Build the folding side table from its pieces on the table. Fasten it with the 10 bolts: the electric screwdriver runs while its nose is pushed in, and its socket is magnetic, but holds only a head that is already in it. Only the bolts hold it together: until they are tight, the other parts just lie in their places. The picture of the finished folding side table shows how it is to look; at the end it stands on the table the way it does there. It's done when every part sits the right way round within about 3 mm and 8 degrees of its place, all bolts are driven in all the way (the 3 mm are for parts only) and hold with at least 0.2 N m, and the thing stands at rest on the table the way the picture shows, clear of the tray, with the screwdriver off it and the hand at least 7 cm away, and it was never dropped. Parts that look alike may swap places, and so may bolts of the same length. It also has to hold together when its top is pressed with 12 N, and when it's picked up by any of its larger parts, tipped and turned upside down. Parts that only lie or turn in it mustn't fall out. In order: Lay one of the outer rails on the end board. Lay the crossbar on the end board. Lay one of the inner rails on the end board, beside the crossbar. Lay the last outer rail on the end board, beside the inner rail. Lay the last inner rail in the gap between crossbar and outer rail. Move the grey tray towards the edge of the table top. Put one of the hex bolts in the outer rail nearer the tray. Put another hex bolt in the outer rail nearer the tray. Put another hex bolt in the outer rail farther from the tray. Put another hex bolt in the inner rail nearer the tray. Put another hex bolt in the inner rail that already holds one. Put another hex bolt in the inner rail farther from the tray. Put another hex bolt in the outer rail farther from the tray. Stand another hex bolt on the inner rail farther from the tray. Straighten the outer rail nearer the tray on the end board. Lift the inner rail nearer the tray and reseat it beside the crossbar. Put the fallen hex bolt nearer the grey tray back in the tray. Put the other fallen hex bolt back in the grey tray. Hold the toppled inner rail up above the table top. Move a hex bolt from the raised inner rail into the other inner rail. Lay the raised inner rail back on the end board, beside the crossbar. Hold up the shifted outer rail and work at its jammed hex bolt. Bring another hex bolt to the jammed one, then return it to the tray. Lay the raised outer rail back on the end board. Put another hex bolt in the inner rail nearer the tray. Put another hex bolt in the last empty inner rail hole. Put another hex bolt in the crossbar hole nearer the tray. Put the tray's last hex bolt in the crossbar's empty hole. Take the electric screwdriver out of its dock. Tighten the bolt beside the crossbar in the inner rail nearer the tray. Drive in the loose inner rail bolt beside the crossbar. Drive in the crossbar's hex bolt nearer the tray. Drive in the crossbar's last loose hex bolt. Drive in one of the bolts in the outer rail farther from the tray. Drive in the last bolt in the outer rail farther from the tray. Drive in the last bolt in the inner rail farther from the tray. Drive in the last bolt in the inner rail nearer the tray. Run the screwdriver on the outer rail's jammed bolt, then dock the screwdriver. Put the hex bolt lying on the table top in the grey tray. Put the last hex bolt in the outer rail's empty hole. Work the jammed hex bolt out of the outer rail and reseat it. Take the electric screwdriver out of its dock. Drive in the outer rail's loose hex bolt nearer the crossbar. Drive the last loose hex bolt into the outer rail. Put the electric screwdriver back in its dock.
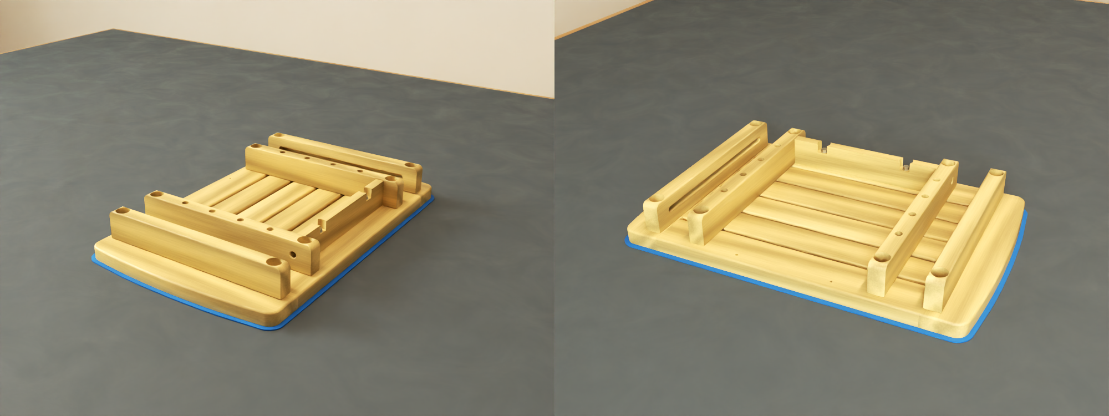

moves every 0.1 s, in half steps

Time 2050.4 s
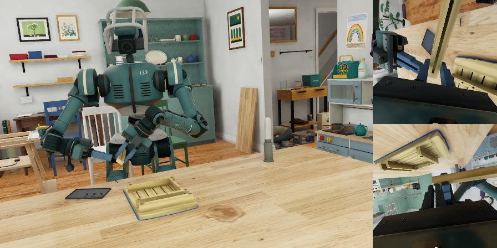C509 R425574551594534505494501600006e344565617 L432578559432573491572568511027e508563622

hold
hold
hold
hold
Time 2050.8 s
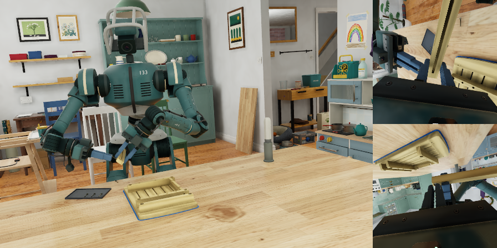C509 R425574551594534505494501600006e344565617 L432578559432573491572568511027e508563622

hold
R509512504
hold
R512514504
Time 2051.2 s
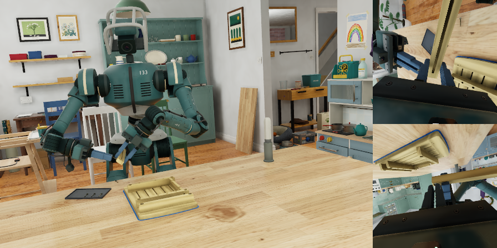C509 R425574551594534505494501600006e344565617 L432578559432573491572568511027e508563622

R514516505
R514516505500498503500
R514516505
R514516505
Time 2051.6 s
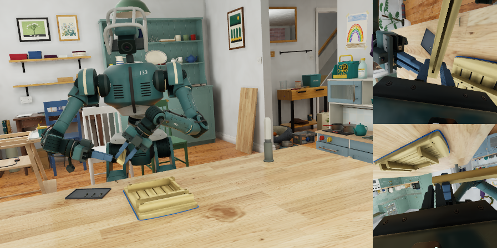C509 R426575551594534505494502600006e344565617 L432579559433573492572568512027e508563622

R515516506
R515518506
hold
R514516508
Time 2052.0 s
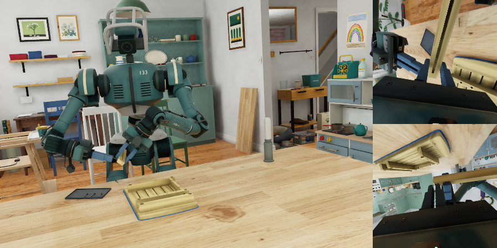C509 R426575551594534505494502600006e345565617 L432579559433574492573568512027e508563623

hold
hold
hold
hold
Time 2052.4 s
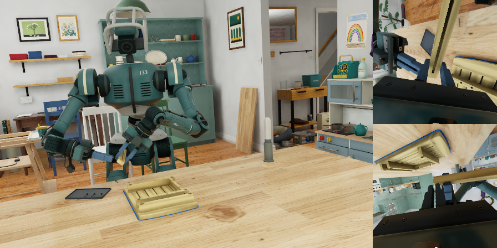C509 R426575551594534505494502600006e345565617 L432579560433573492573568512027e508563623

hold
hold
hold
hold
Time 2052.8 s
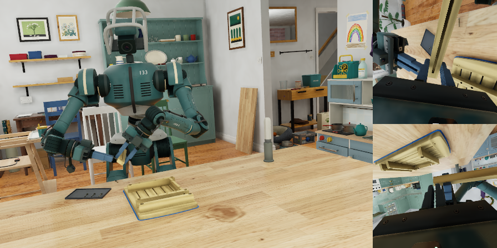C509 R426575551594534505494502600006e345565617 L432579560433573492573568512027e508563623

hold
hold
hold
hold
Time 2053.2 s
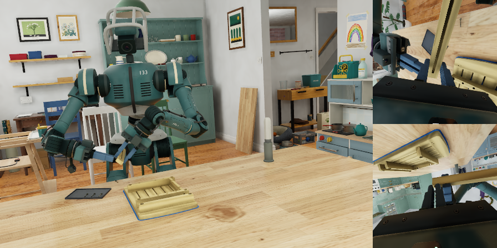C509 R427575551594533505494501600006e345566617 L431578559432573492572569511027e508563622

hold
hold
hold
hold
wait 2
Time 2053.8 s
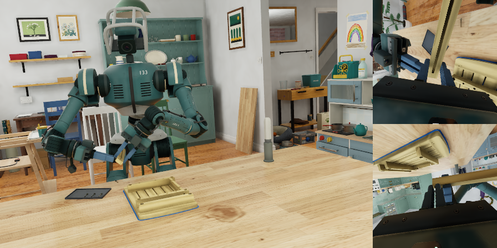C509 R427575551594533506494501600006e345566617 L431578559432572492572569511027e508563622

hold
hold
hold
hold
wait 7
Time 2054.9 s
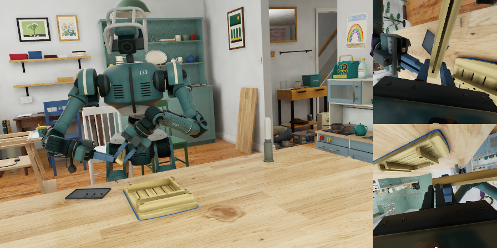C509 R427576551594534506494501600006e345566617 L431578559432572492572569511027e508563622

hold
hold
hold
hold
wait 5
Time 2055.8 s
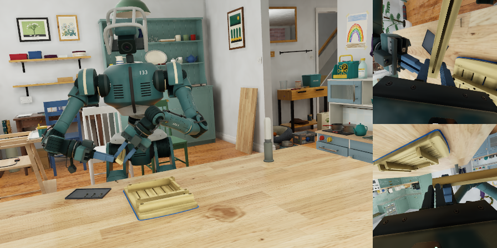C509 R427576551594534506494501600006e345566617 L431578559432572492572569511027e508563622

hold
hold
hold
hold
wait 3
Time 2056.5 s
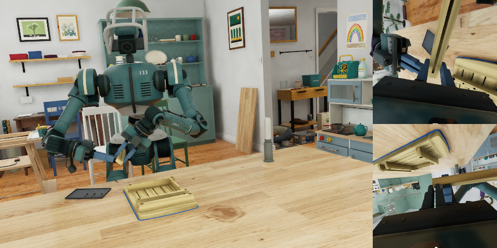C509 R427576551594534506494501600006e345566617 L431578559432572492572569511027e508563622

hold
hold
hold
hold
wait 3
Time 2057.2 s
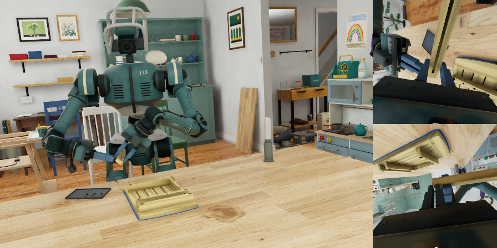C509 R427576551594534506494501600006e345566617 L431578559432572492572569511027e508563622

hold
hold
hold
hold
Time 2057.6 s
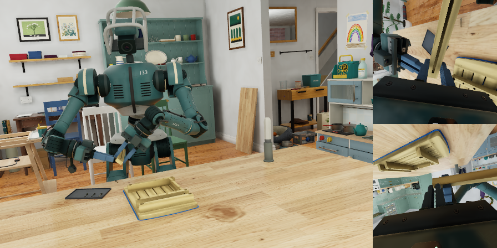C509 R427576551594534506494501600006e345566617 L431578559432572492572569511027e508563622

hold
hold
hold
hold
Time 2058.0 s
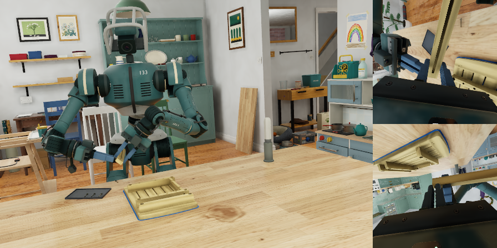C509 R427576551594534506494501600006e345566617 L431578559432572492572569511027e508563622

hold
hold
hold
hold
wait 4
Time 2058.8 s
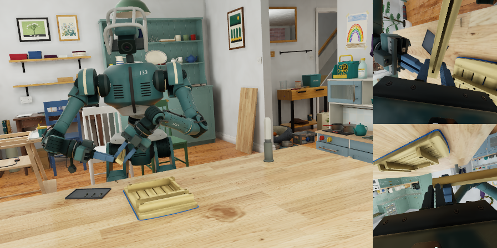C509 R427576551594534506494501600006e345566617 L431578559432572492572569511027e508563622

hold
hold
hold
hold
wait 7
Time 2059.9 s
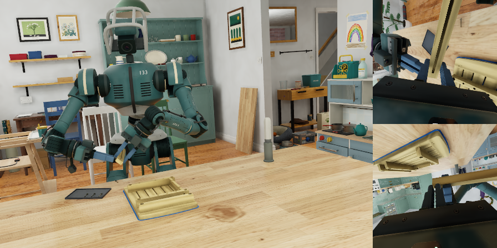C509 R427576551594534506494501600006e345566617 L431578559432572492572569511027e508563622

hold
hold
hold
hold
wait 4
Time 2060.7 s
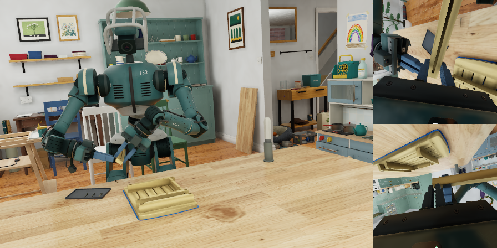C509 R427576551594534506494501600006e345566617 L431578559432572492572569511027e508563622

hold
hold
hold
hold
hold
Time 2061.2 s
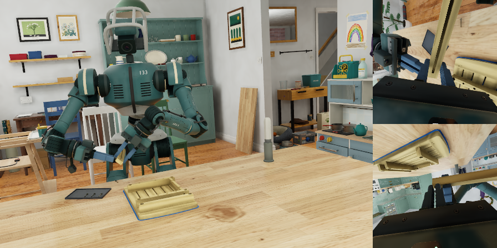C509 R427576551594534506494501600006e345566617 L431578559432572492572569511027e508563622

hold
hold
hold
hold
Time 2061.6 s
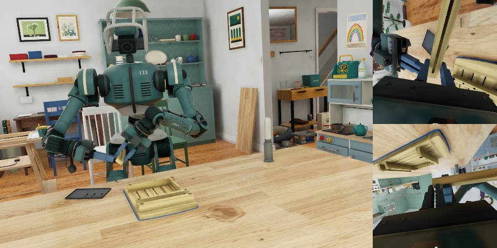C509 R427576551594534506494501600006e345566617 L431578559432572492572569511027e508563622

hold
hold
hold
hold
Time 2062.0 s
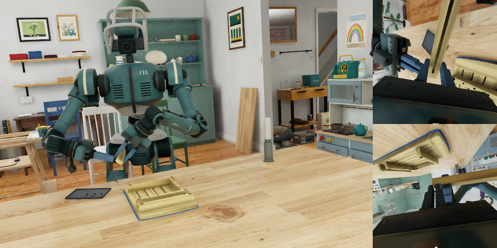C509 R427576551594534506494501600006e345566617 L431578559432572492572569511027e508563622

hold
hold
hold
hold
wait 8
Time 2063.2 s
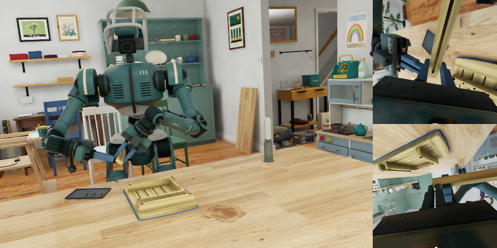C509 R427576551594534506494501600006e345566617 L431578559432572492572569511027e508563622

hold
hold
hold
hold
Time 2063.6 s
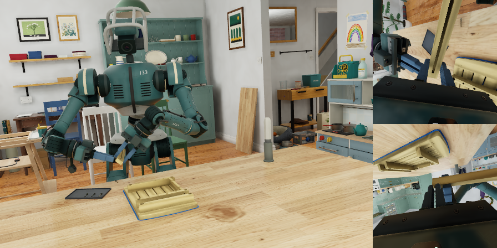C509 R427576551594534506494501600006e345566617 L431578559432572492572569511027e508563622

hold
hold
hold
hold
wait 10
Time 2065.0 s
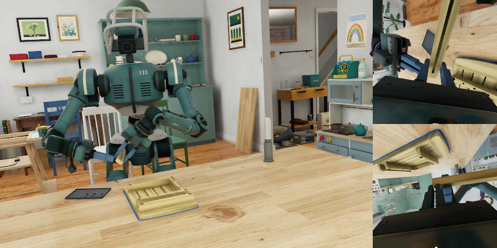C509 R427576551594534506494501600006e345566617 L431578559432572492572569511027e508563622

hold
hold
hold
hold
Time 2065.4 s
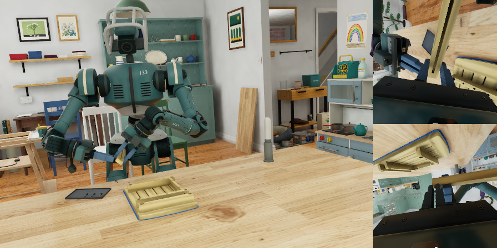C509 R427576551594534506494501600006e345566617 L431578559432572492572569511027e508563622

hold
hold
hold
hold
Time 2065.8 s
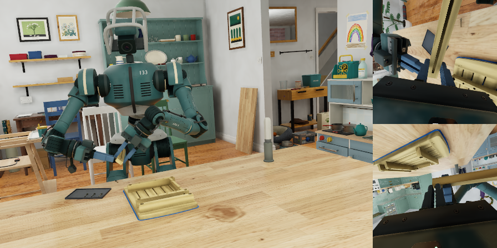C509 R427576551594534506494501600006e345566617 L431578559432572492572569511027e508563622

hold
hold
hold
hold
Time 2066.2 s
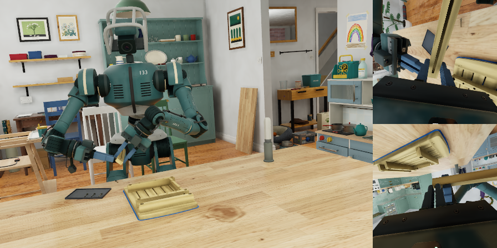C509 R427576551594534506494501600006e345566617 L431578559432572492572569511027e508563622

hold
hold
hold
hold
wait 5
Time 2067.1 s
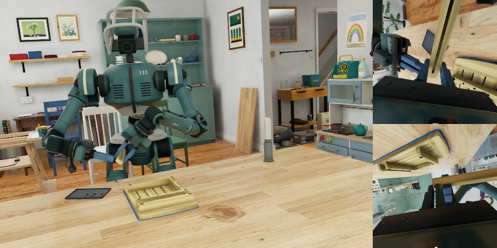C509 R427576551594534506494501600006e345566617 L431578559432572492572569511027e508563622

hold
hold
hold
hold
hold
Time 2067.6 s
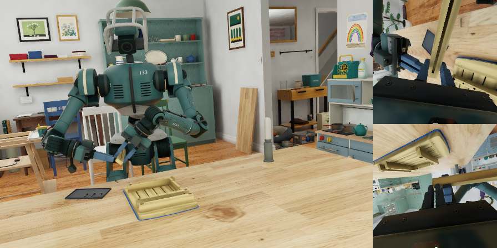C509 R427576551594534506494501600006e345566617 L431578559432572492572569511027e508563622

hold
hold
hold
hold
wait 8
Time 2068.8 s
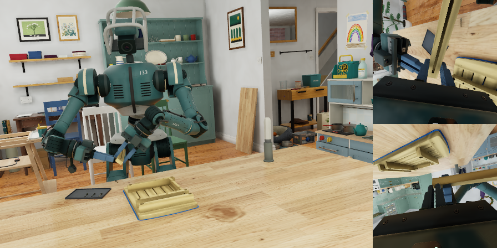C509 R427576551594534506494501600006e345566617 L431578559432572492572569511027e508563622

hold
hold
R502510504
R498506503
R493504502
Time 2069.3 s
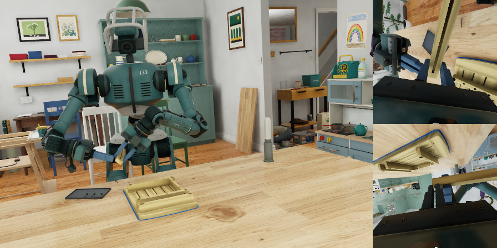C509 R427575551594534506494501600006e345566617 L430578559431572492571569510027e508563622

R492502501
R490502500
R488502499
R486500499
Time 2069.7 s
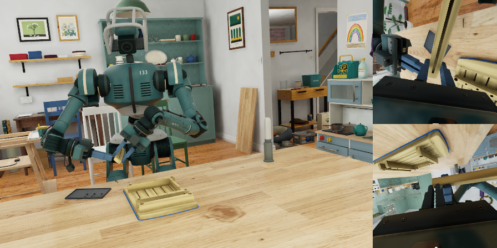C509 R426574551594534506493501600006e345565617 L429577559430571492571570509027e507563622

R484498498
R484498498
R484498498
R484496498
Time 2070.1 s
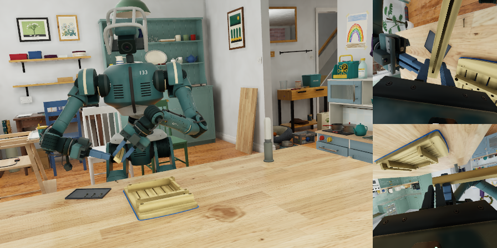C509 R423573551594534506493501600006e343564617 L429577559430571492570570509027e507563622

R483494499
R486494499
R491494498
hold
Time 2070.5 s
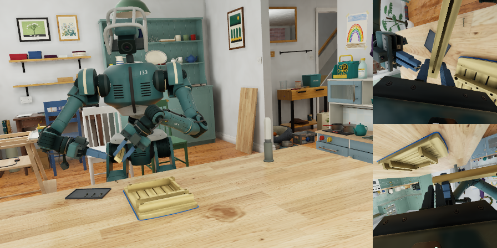C509 R421572551593535506493501600006e342564617 L430577559430571491570570509027e508563622

R498498499
hold
hold
hold
hold
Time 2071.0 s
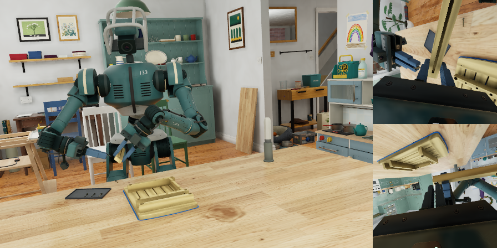C509 R421572551593535506493501600006e342563617 L430577559430571491571570509027e508563622

hold
hold
hold
hold
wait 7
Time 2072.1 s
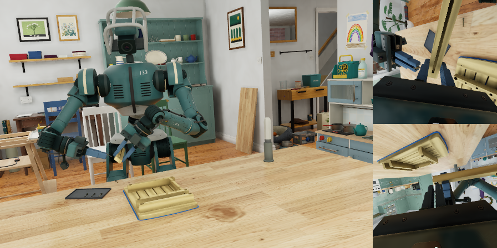C509 R421572551593535506493501600006e342563617 L430577559430571491571570509027e508563622

hold
hold
hold
hold
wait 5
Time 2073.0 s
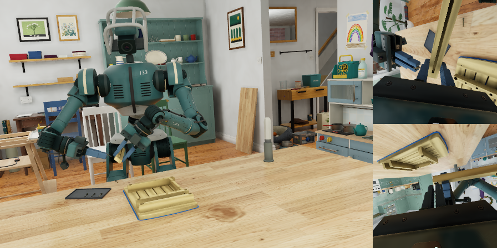C509 R421572551593535506493501600006e342563617 L430577559430571491571570509027e508563622

hold
hold
hold
hold
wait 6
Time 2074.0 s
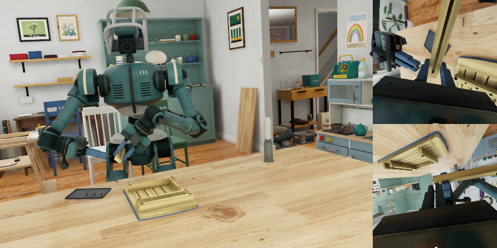C509 R421572551593535506493501600006e342563617 L430577559430571491571570509027e508563622

hold
hold
hold
hold
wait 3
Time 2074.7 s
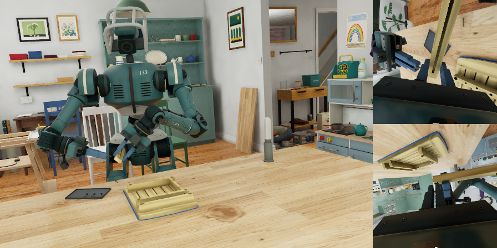C509 R421572551593535506493501600006e342563617 L430577559430571491571570509027e508563622

hold
hold
hold
hold
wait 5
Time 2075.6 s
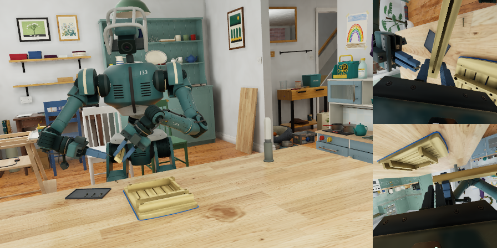C509 R421572551593535506493501600006e342563617 L430577559430571491571570509027e508563622

hold
hold
hold
hold
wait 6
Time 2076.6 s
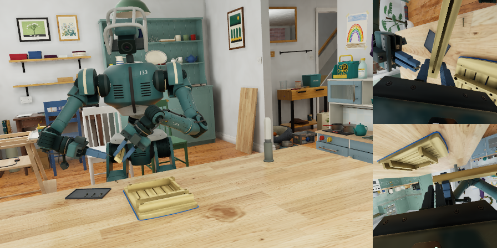C509 R421572551593535506493501600006e342563617 L430577559430571491571570509027e508563622

hold
hold
hold
hold
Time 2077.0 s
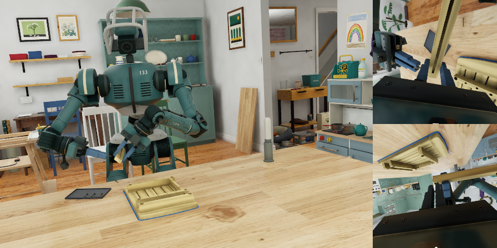C509 R421572551593535506493501600006e342563617 L430577559430571491571570509027e508563622

hold
hold
hold
hold
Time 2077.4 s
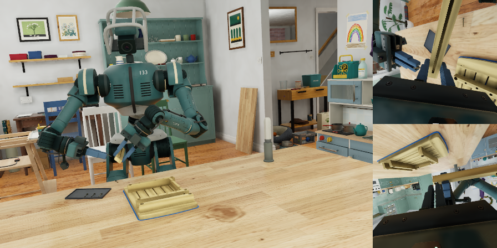C509 R421572551593535506493501600006e342563617 L430577559430571491571570509027e508563622

hold
hold
hold
hold
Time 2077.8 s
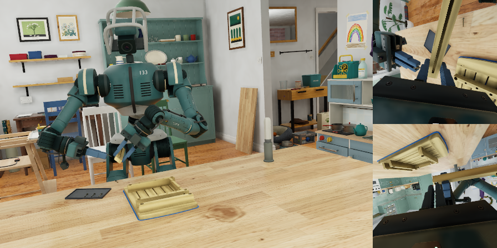C509 R421572551593535506493501600006e342563617 L430577559430571491571570509027e508563622

hold
hold
hold
hold
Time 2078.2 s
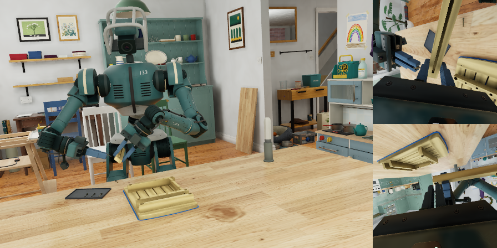C509 R421572551593535506493501600006e342563617 L430577559430571491571570509027e508563622

hold
hold
hold
hold
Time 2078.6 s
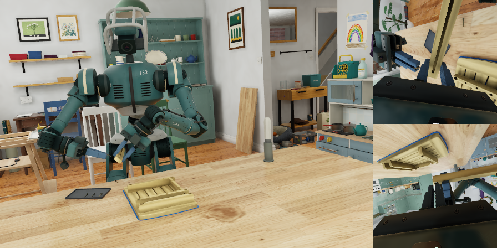C509 R421572551593535506493501600006e342563617 L430577559430571491571570509027e508563622

hold
hold
hold
hold
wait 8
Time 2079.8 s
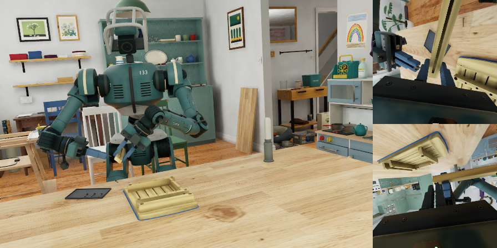C509 R421572551593535506493501600006e342563617 L430577559430571491571570509027e508563622

hold
hold
hold
hold
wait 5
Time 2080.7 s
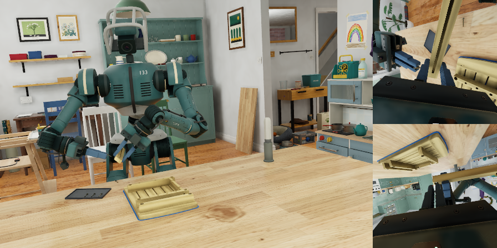C509 R421572551593535506493501600006e342563617 L430577559430571491571570509027e508563622

hold
hold
hold
hold
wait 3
